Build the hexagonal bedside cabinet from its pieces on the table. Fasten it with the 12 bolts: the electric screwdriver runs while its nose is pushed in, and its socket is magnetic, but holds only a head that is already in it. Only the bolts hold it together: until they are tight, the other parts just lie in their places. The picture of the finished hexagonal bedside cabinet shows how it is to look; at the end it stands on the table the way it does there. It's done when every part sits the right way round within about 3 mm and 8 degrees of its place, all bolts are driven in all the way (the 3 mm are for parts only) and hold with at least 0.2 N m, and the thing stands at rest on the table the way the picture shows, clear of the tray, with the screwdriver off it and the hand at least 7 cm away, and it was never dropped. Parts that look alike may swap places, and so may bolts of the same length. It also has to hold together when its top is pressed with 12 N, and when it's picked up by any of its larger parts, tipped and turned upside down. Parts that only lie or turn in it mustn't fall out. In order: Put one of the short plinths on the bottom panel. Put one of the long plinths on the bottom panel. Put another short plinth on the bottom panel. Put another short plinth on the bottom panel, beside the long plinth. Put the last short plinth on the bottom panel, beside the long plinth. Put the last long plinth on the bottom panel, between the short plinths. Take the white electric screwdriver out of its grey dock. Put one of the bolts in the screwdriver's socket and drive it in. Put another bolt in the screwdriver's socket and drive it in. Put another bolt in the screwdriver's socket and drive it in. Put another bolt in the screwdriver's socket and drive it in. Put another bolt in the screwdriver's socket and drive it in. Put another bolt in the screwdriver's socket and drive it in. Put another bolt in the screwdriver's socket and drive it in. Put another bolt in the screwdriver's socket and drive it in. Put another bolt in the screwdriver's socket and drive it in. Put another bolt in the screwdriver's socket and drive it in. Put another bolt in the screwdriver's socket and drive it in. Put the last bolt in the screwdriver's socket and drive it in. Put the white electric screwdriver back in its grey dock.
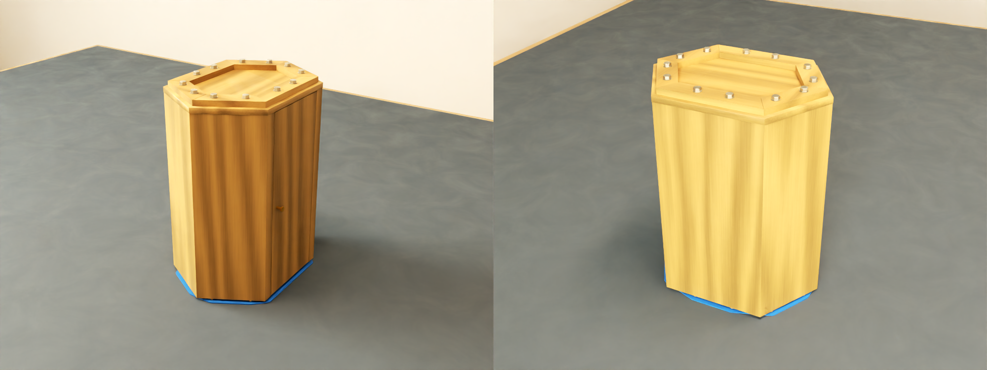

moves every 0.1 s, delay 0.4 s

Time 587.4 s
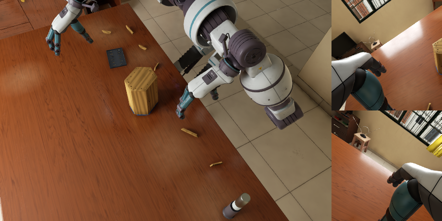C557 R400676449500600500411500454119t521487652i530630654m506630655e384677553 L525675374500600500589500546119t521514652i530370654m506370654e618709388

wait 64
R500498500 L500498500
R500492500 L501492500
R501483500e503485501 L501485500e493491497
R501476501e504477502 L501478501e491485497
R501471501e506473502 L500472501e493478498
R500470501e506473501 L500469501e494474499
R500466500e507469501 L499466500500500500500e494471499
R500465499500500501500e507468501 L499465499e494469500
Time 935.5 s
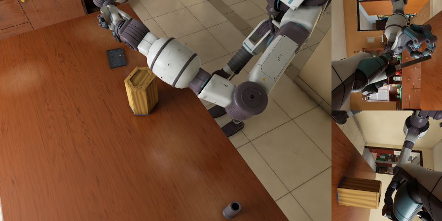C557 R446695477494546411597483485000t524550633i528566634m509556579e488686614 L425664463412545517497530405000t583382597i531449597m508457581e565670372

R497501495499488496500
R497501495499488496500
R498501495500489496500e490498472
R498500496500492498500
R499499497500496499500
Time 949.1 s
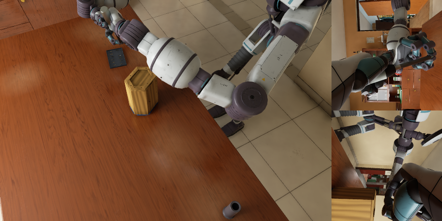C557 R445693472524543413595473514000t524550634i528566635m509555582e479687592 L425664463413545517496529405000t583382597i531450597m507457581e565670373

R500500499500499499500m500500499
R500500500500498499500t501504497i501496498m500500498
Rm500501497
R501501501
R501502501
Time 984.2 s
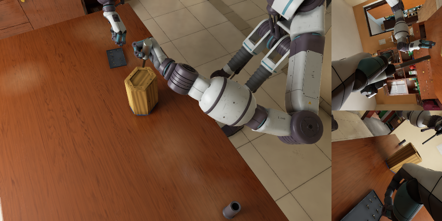C557 R431727511477594475560493420000t525550633i528566635m509556579e495683628 L459661424404523515493534406000t583382597i531451596m507458580e611686357

R518469477486490512500 L464500540498501492500
R517471476486491512500 L466500538498501492500
R515475474486491512500 L471503533498501493500
R513479471486491511500 L478506527498501495500
R509485470488492510500e497518485 L486509520499501496500
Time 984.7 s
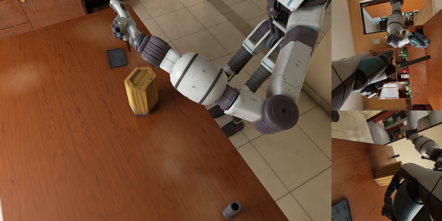C557 R438708501465579449574490433000t525550633i528566635m509556579e499681633 L439659445408535517495531405000t583382597i531451596m507458580e584670361

R505491472489493509500 L491508514499500497500
R502497477492495507500 L496507508
R500502481494496505500 L500504505
R499502488 L501502502
R499503493498499501500 L501501500
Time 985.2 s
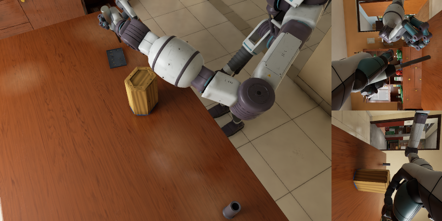C557 R445695486461556427585492448000t525550633i528566635m509556579e499688629 L426662461412544518496529404000t583382597i531451596m507458580e566662370

hold
R500501499
hold
hold
hold
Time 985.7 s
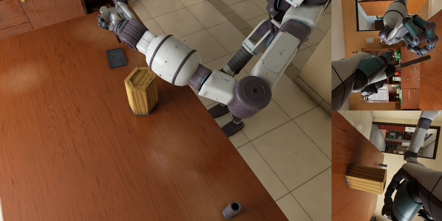C557 R445694477461546420588494454000t525550633i528566635m509556579e498695623 L425664463413546517496528404000t583382597i531451596m507458580e564661371

hold
Ri500497499
hold
hold
Rt501505497
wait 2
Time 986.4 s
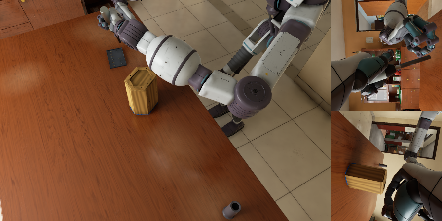C557 R445695477461546420589494454000t525550633i528566635m509556579e498696622 L425664463413546517496528404000t583382597i531451596m507458580e565662371

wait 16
R500501498501501501500
R499502496501503502500
R497503493501505502500
R497503492500506502500
R498501493500504502500
R499499496500502501500
R500498498e498496501
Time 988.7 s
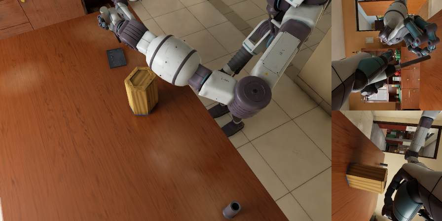C557 R445695476459546421588496452000t525550633i528566635m509556579e498695622 L425664463413546517496528404000t583382597i531451596m507458580e565661371

hold
R501499499
R501499498
R501499498
R501498499
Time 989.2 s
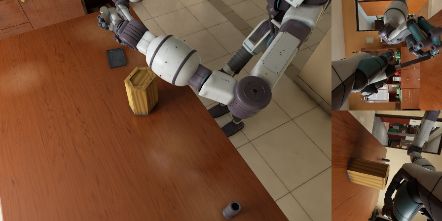C557 R444695473454546424585498447000t525550633i528566635m509556579e497695622 L425664463413546517496528404000t583382597i531451596m507458580e565662371

hold
R500499500
hold
hold
hold
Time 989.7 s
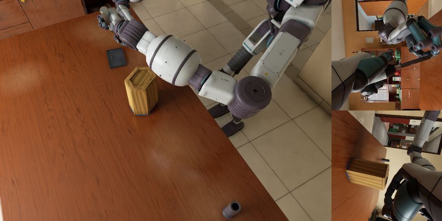C557 R444695473454545424585498447000t525550633i528566635m509556579e496694621 L425664463413546517496528404000t583382597i531451596m507458580e565662371

hold
hold
hold
hold
hold
R500499499
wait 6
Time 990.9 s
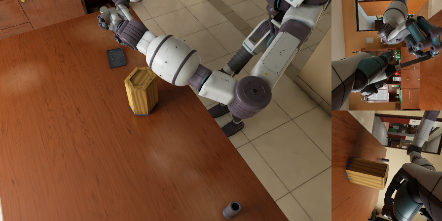C557 R444695472454545424585498447000t525550633i528566635m509556579e496695621 L425664463413546517496528404000t583382597i531451596m507458580e565662371

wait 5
Rt502505497
R501499499
hold
hold
hold
Ri500498499
hold
hold
Rt501505497
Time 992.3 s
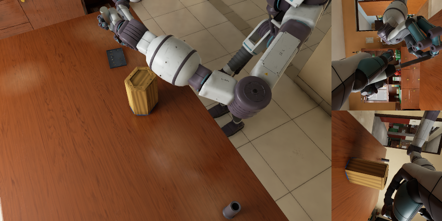C557 R444694472454545424585498447000t525550633i528566635m509556579e496694621 L425664463413546517496528404000t583382597i531451596m507458580e565662371

hold
hold
R500500500500501500500
hold
hold
R501499500
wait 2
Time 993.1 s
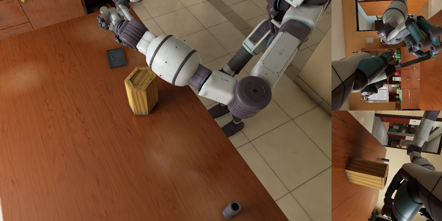C557 R444694472454545424585498447000t525550633i528566635m509556579e496694621 L425664463413546517496528404000t583382597i531451596m507458580e565662371

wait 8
R501500499
hold
hold
hold
Rt500505497
hold
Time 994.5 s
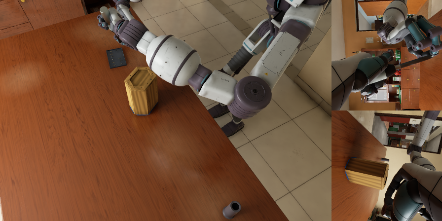C557 R444694472453545424584498446000t525550633i528566635m509556579e496694621 L425664463413546517496528404000t583382597i531451596m507458580e565662371

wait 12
R500500501
R499499502
hold
R499499500
hold
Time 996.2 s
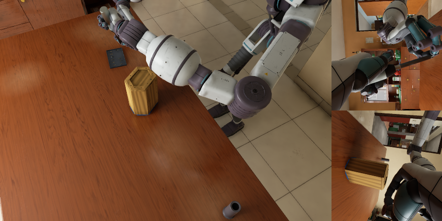C557 R444694472453545424584498446000t525550633i528566635m509556579e496694621 L425664463413546517496528404000t583382597i531451596m507458580e564662371

R500500499
R502500499
R502500500
R501499501
hold
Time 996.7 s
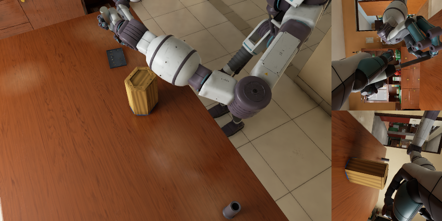C557 R444694472453545424584498446000t524550633i528566635m509556579e496694621 L425664463413546517496528404000t583382597i531451596m507458580e565662371

R499500501500501501500
R499500500500503502500
R500500498501504502500
R501499498501505501500
R502499499500505501500
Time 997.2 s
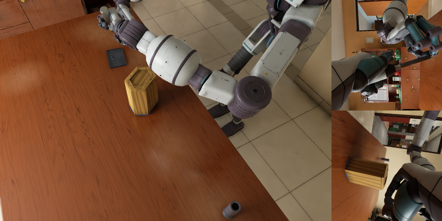C557 R444694472453545424584498446000t524550633i528566635m509556579e496694621 L425664463413546517496528404000t584382597i531451596m507458580e565661371

R502499500500503501500
R501500502
R499500502500498499500
R498500501500495498500
R498500500499492497500
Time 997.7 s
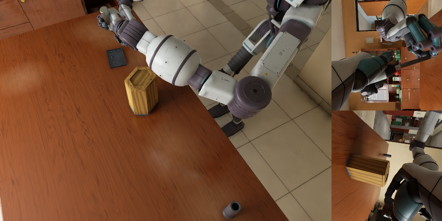C557 R444694472446545428580500440000t524550633i528566635m509556579e497693623 L425664463413546517496528404000t584382597i531451596m507458580e565661371

R498500499499491497500
R499500499499492497500
R500499499499493498500
R501499500499495499500e496501494
R500499500500496499500
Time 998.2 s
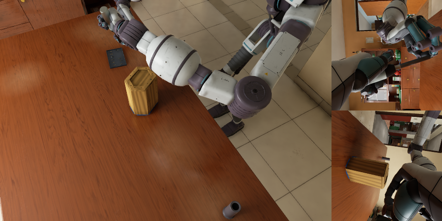C557 R444694472453546424584498447000t524550633i528566635m509556579e496694622 L425664463413546517496529404000t583382597i531451596m507458580e564661371

hold
hold
R500501500
hold
R500502501
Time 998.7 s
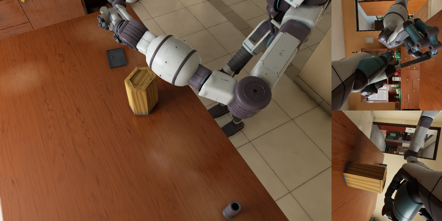C557 R444694472463546420589495455000t524550633i528566635m509556579e495696618 L425664463413546517496528404000t584382597i531452596m507458580e564662370

hold
R501501501
hold
hold
Rt501504498
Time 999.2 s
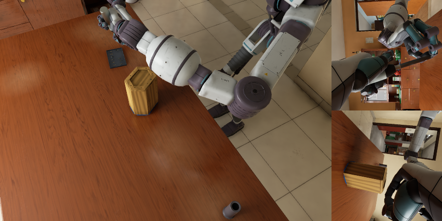C557 R444694472463546420589495455000t524550633i528566635m509556579e495696618 L425665463412545517496528404000t584382597i531452596m507458580e564662371

Ri500498500m500499502
Rt501503498m500499503
hold
Rm500500502
Ri500499499
hold
Rt501504498i500498499m500500501
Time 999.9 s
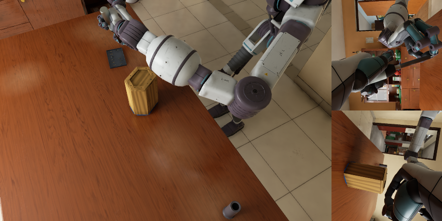C557 R444694472463546420589495455000t524550633i528566636m509555581e495696618 L425664463413545517496528404000t584382597i531452596m507458580e565662370

hold
hold
hold
hold
hold
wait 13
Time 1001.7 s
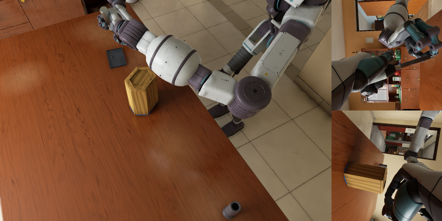C557 R444694472463546420589495455000t524551633i528566635m509555583e495696618 L425664463413546517496528404000t584382597i531452596m507458580e564662370

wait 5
R500500499t501502499i500499500
Rt500499500i500499500
Ri500501500
R500500500t500499500
Rt500499500i500502500
Rt500498500i500502500
Rt500495500i499505500
Rt500495500i499505500m500499505
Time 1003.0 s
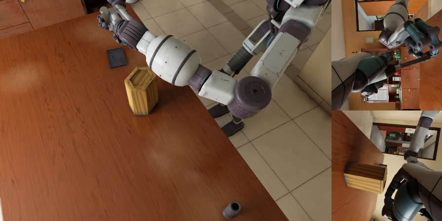C557 R444695472463546420589495455000t524550633i528567635m509555583e495696618 L425664463413546517496528404000t584382597i531452596m507458580e564662371

Rm500500507
Rt500498500i500502500m499500507
hold
Rm500500502
R501499501m500500502 L500498500
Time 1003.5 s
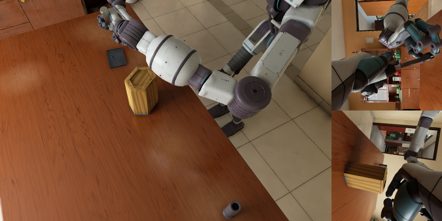C557 R444695472463546420589495455000t524545633i527572635m509554586e495696618 L425664463413546517496528404000t584382597i531452596m507458580e564662370

R501499503 L500497499
R502497505 L501495499
R504495507500500499500 L501493498
R506494508502501497500 L503491495499500499500
R506494509505502495500 L506491491498500500500
R506493506507504493500 L512491485497500500500
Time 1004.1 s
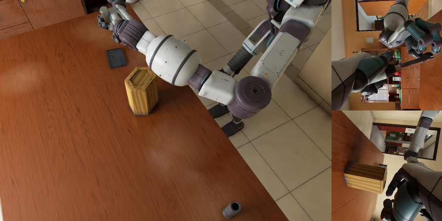C557 R444694473463546420589495455000t524543633i527573635m508554593e495696618 L425664463413546517496528404000t584382597i531452596m507458580e564661371

R506493501510505490500 L518493478496500501500
R506496496511507488500e487481495 L525494471494500501500
R504497492512508488500 L530497466492501501500
R503499490512509488500 L533498463492501502500
R503500489512509488500 L534501463492500502500
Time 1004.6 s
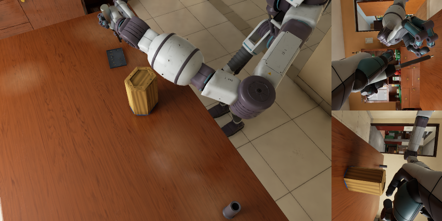C557 R447692477463553424587492452000t524543633i527573635m508554593e495692622 L427660459412546516496526404000t584382597i531452596m507458580e567659368

R502501488512511488500 L534504463492500502500
R501501487511512489500 L533506463491500501500
R501501487511512489500 L531509465492500501500
R502502487510513490500 L528510470493500501500
R501503487510514491500 L523513477494500501500
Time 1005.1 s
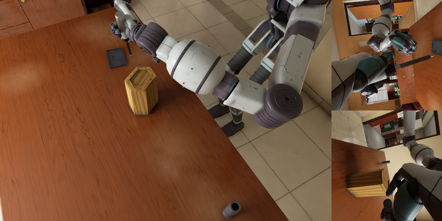C557 R449692474467575442577486438000t524543633i527573635m508554593e488684616 L442659442410543510495514401000t584382597i531452596m507458580e585657358

R501503487509515491500 L516514482495500500500
R500502488508515491500 L510513488496500500500
R499504489508516492500 L506512493497500499500
R500503489507516492500e492492486 L503510498
R500503489506517493500 L502506500
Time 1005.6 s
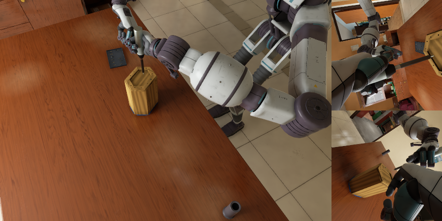C557 R450694468472590465558487420000t524543633i527574635m508554593e481680607 L457664426409540504495500400000t584382597i531452596m507458580e604658351

R500503489505517493500 L501503500
R500504489505517494500
R500503490504518494500
R500503491504518494500
R500503491503519495500
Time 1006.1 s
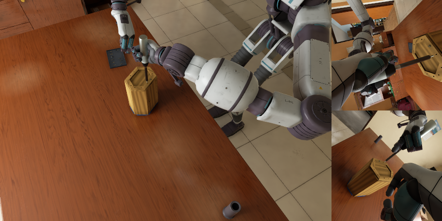C557 R450696463480597485531492405000t524543633i527574635m508554593e477677599 L460669422408540503495496400000t584382597i531452596m507458580e609659350

R499503491502519496500
R500503491501519496500 L501499500
R500504491501519496500
R500505492500519496500 L501499500500500500500
R500505492499519496500e499502492
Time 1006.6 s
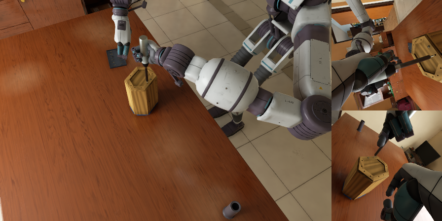C557 R450698458488599498498498400000t524543633i527574635m508554593e474676591 L460670422409540503495496400000t584382597i531452596m507458580e609660350

R500505493499517497500
R500504494499515498500
R501505496499512499500
R500503498499509499500
R500501499499505499500
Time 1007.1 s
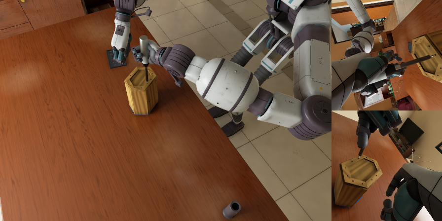C557 R450700454497600502465501406000t524543633i527574635m508554593e474678586 L461670422408540503495496400000t584382597i531452596m507458580e609660350

hold
hold
hold
hold
R500500500
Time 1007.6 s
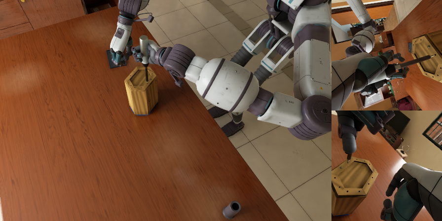C557 R450702452500600500447501415000t524543633i527574635m508554593e474680584 L461670422408540503495496400000t584382597i531452596m507458580e609660350

hold
hold
hold
hold
hold
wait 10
